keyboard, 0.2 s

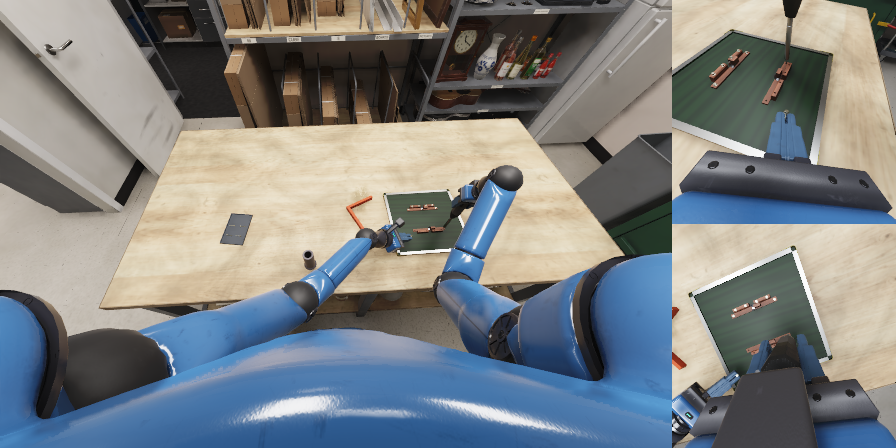R 450 651 477, 4 94 34, 99 0 -11, 37. L 280 785 410, 80 52 29, 29 8 -95, 2. Base. Camera 829, 0 86 52, 100 0 0

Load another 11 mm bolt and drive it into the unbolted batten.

R> x10 L> d10 f3 s1 k4 q2 l1 x1
